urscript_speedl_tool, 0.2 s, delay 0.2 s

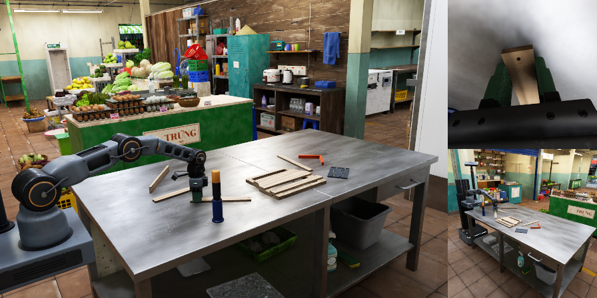R -141 637 1443, 0 100 -1, 3 1 100, 33. Base. Camera 1415, -1 28 96, 100 4 0

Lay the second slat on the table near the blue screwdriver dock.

speedl(in_tool([0.000, 0.000, 0.000, 0.00, 0.00, 0.00]), a=5)
rq_move(127)
set_base([0.000, 0.000, 0.00])
